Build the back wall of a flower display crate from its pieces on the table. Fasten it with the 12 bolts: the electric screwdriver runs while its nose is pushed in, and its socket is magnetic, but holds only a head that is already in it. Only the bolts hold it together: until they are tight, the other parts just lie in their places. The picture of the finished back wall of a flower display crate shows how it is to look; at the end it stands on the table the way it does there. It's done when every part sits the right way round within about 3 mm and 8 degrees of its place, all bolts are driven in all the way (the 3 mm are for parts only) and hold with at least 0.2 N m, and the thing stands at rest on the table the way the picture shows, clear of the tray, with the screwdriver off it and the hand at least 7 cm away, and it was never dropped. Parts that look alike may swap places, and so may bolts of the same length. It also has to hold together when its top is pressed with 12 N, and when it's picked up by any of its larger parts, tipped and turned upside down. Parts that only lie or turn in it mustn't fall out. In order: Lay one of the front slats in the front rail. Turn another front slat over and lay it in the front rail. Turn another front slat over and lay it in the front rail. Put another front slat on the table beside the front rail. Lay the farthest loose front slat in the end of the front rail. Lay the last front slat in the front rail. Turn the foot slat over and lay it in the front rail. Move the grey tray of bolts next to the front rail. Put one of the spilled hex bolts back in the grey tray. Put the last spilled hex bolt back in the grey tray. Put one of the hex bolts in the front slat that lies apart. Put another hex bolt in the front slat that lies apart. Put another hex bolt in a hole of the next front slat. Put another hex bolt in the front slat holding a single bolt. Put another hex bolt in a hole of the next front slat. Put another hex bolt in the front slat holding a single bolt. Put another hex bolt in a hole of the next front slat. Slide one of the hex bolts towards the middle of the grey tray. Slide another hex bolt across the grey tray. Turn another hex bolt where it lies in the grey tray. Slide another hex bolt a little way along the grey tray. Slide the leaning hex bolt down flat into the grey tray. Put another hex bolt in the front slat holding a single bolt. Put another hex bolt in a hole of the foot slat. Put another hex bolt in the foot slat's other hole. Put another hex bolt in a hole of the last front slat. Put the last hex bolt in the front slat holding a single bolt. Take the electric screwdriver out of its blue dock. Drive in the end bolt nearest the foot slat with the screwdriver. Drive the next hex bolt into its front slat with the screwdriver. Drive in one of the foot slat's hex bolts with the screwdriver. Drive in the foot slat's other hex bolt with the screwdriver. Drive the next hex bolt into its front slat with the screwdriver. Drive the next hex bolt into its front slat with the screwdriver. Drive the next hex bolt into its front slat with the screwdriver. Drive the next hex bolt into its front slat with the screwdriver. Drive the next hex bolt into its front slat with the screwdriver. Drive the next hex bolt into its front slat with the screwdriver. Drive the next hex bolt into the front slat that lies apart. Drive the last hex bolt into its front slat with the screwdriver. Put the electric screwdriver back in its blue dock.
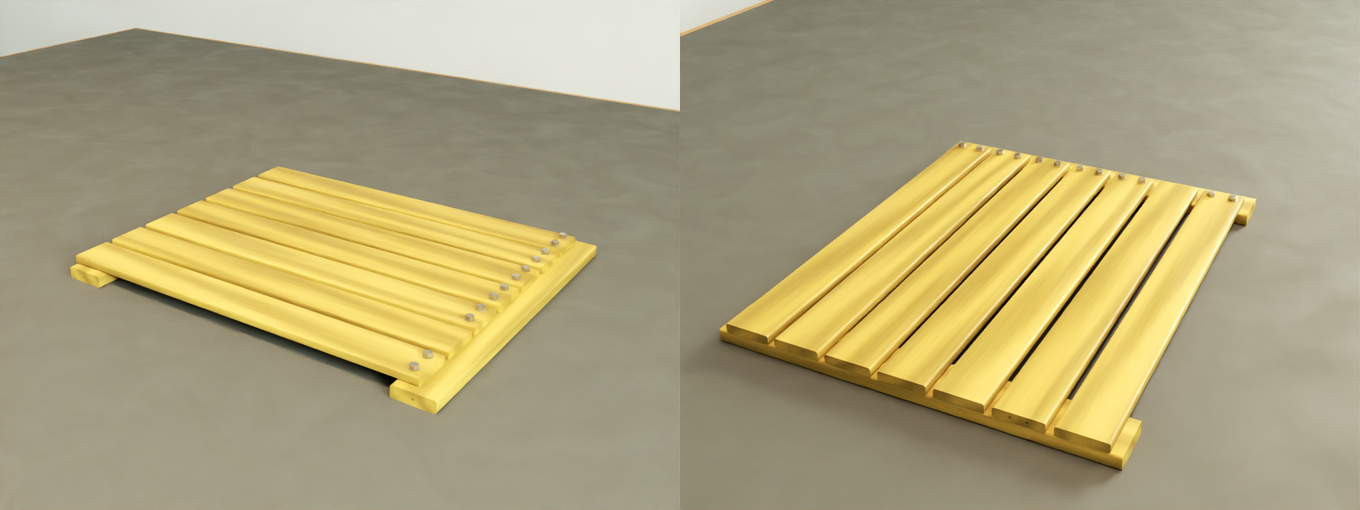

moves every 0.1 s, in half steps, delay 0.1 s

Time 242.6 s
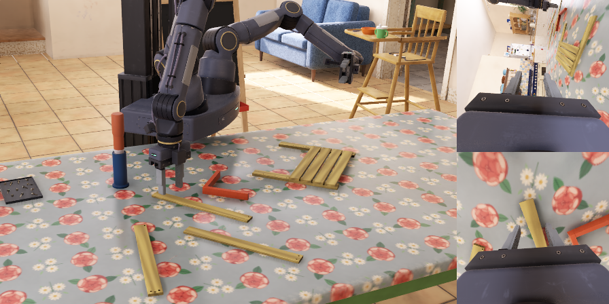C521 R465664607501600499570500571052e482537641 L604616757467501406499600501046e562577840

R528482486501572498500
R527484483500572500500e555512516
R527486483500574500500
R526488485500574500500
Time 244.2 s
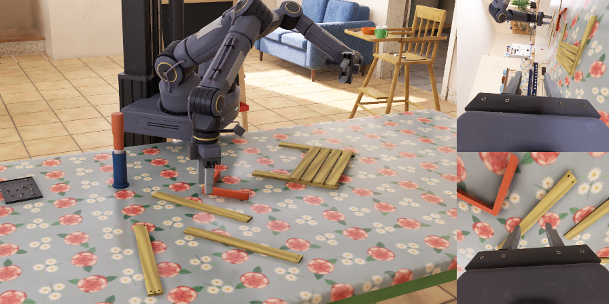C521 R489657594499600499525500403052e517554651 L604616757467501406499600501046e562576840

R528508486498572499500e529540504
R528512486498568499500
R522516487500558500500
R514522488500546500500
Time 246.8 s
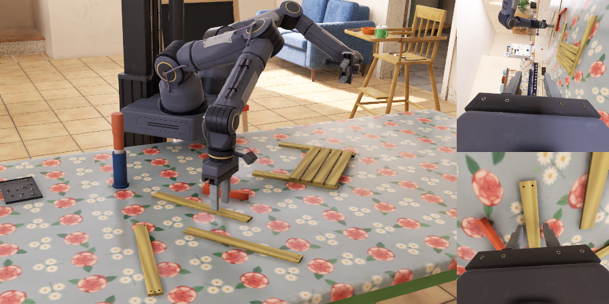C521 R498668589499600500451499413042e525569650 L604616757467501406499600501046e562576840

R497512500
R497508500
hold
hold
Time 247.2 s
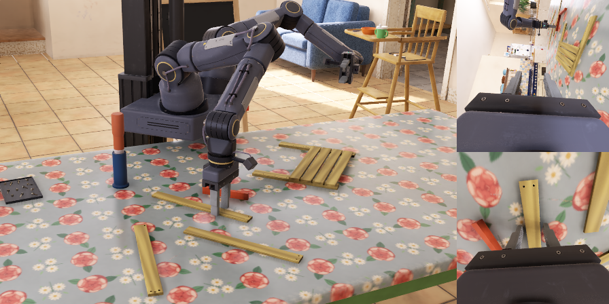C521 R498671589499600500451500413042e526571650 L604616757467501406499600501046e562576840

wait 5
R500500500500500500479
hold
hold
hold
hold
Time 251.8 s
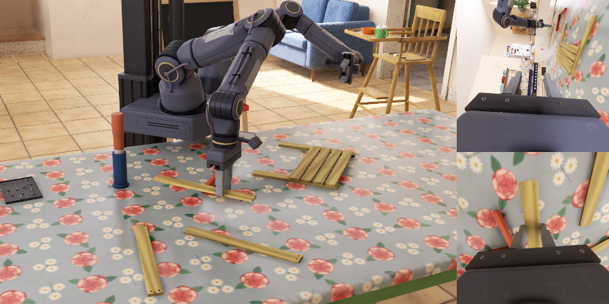C521 R501659594500600500459500409030e526561657 L604616757467501406499600501046e562576840

R538470590502462501500
R542472595502458501500
R540474591500458500500e504458590
R543478591501458498500
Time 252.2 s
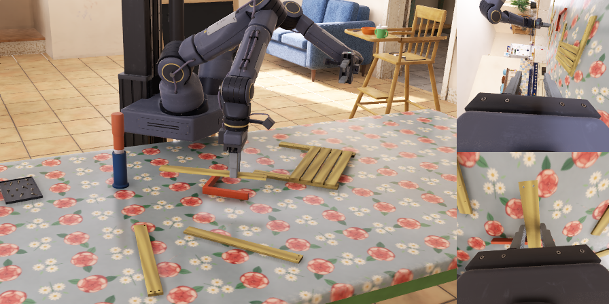C521 R509653612499600500485499401030e528551674 L604616757467501406499600501046e562576840

R541484592502458501500
R538490590502458501500
R539492596500458500500e483476587
R539496598500458500500
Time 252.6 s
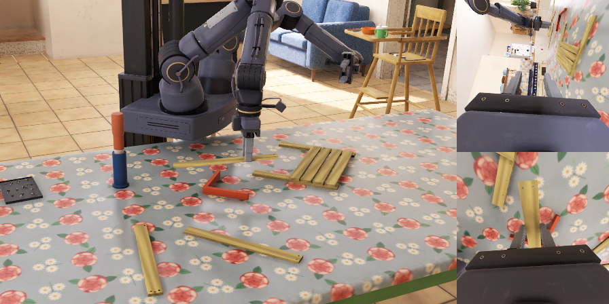C521 R518650632499600499516500401030e526543693 L604616757467501406499600501046e562576840

R538500600502456501500
R538502597503456500500e475488578
R540502594501458498500
R543504591500458500500
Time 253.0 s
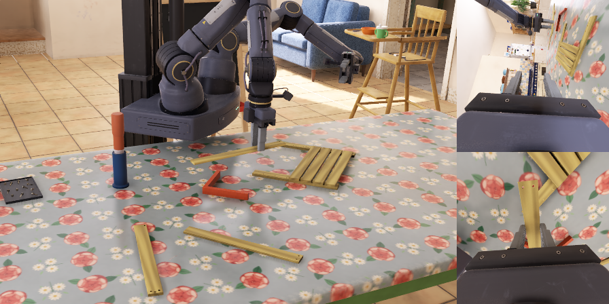C521 R526649652499600500546500411030e521539711 L604616757467501406499600501046e562576840

R541508590500458500500
R537516592501458498500
R531520592503458500500e480506555
R533524596502458501500
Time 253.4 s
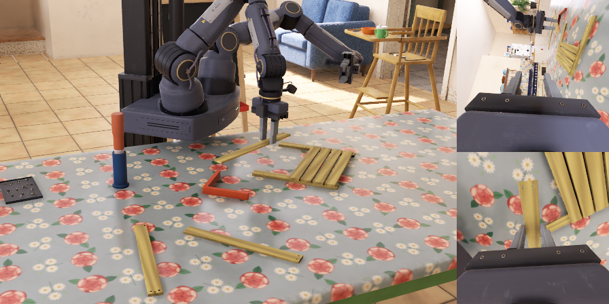C521 R535651671500600499570500429030e516538724 L604616757467501406499600501046e562577840

R534526592500460500500
R533528584501464498500
R528530567501470498500
R522532548501478498500
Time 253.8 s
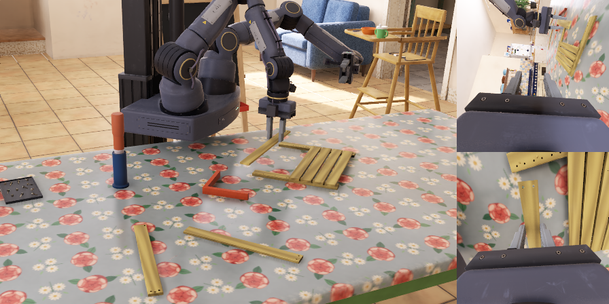C521 R542657691499600499588500452030e512541735 L604616757467501406499600501046e562577840

R514530528501486498500
R505526514
R501520506500498500500e514516505
R497512500
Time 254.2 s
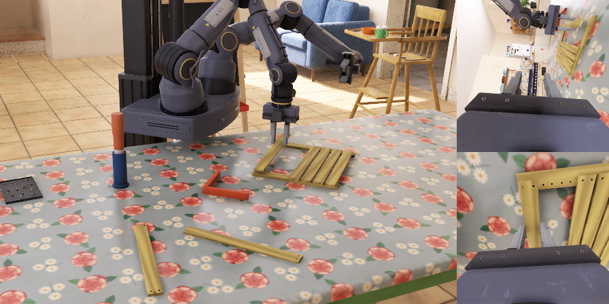C521 R546664698500600500593500463030e514544737 L604616757467501406499600501046e562577840

R497506498
R497502498
hold
hold
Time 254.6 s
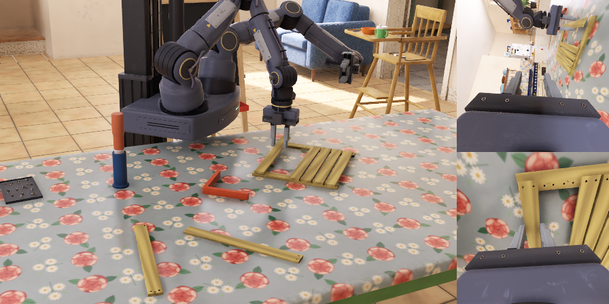C521 R546666698500600499593500463030e515546738 L604616757467501406499600501046e562576840

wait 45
R498496499
R497490500
R494482505
R486474512
R476470522
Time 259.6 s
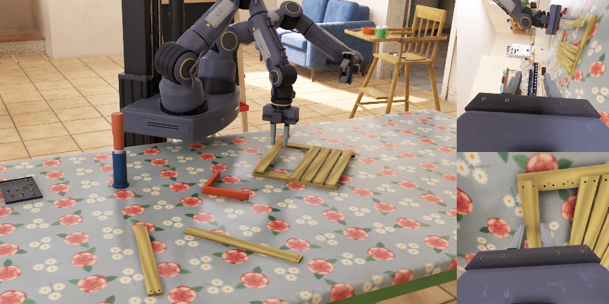C521 R545664699500600499593500463030e514545738 L604616757467501406499600501046e562576840

R462472534
R451482543e446482533
R446498547
R450514545
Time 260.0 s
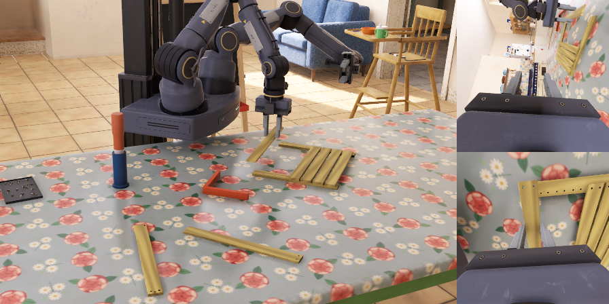C521 R538659706500600499593500463030e504540743 L604616757467501406499600501046e562576840

R460526538
R475532524
R488532513e518516506
R494528505
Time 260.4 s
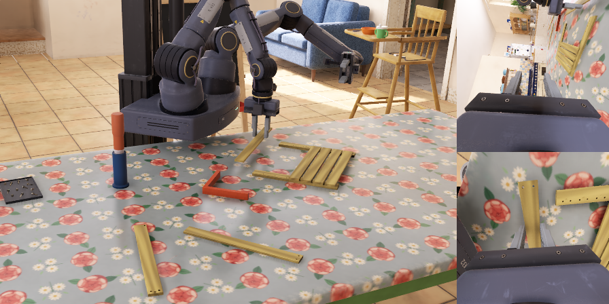C521 R530663714500600499593500463030e500540747 L604616757467501406499600501046e562576840

R496524502
R497516500
R498510499
R498506499501500498500
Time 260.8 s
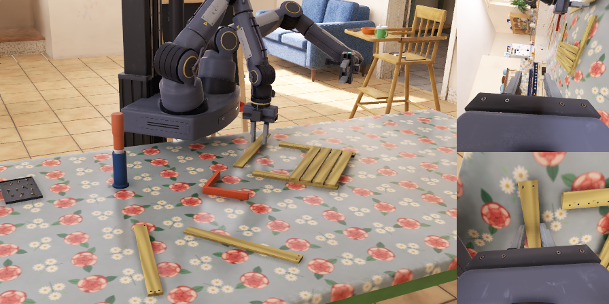C521 R530669715500600499593500463030e504543747 L604616757467501406499600501046e562576840

R498502499
hold
hold
hold
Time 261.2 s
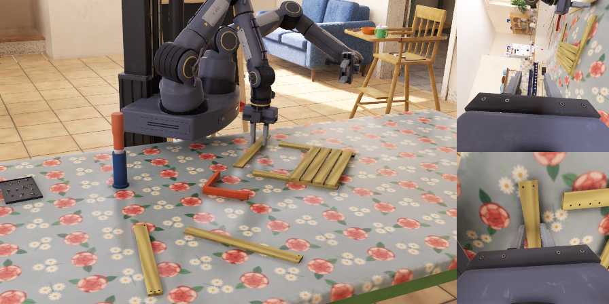C521 R530669715500600499593500463030e505543747 L604616757467501406499600501046e562576840

hold
R498500499
R498504499
R497506500
R497506500e505508504
R497506500
R499506502
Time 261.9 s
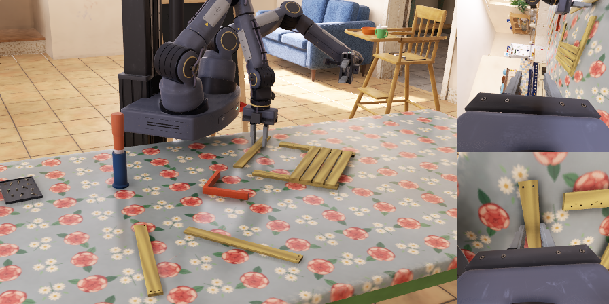C521 R530670715500600499593500463030e506544747 L604616757467501406499600501046e562576840

R500506500
R500506500
R498498499
hold
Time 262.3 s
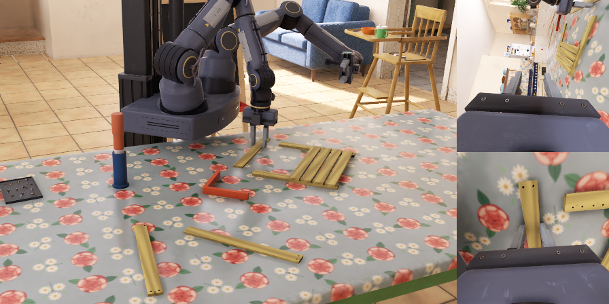C521 R530671715500600500593500463030e507545747 L604616757467501406499600501046e562576840

hold
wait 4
R498500499500500500516
hold
hold
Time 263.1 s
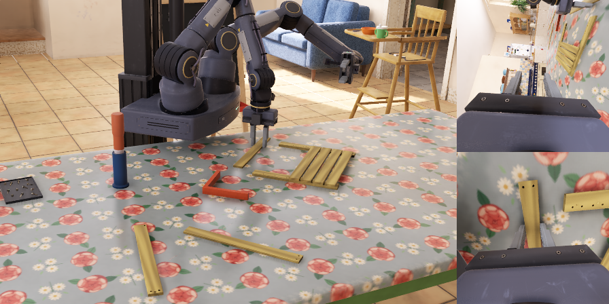C521 R530671715500600500593500463030e507545747 L604616757467501406499600501046e562576840

hold
hold
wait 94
R498492499
R497486498
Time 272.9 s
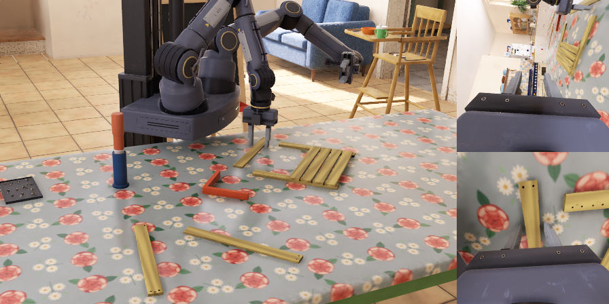C521 R530671715500600499593500463046e507545747 L604616757467501406499600501046e562576840

R492478487500496500500
R490472473500492500506
R485466452500488500500
R480466436500482500500
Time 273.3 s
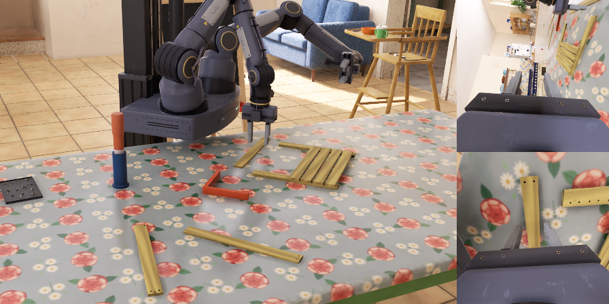C521 R529667712500600500594500466046e505541745 L604616757467501406499600501046e562576840

R476470418500478500500e517466433
R475476409500474500500
R472476400500472500500
R470474399500472500500e513472411
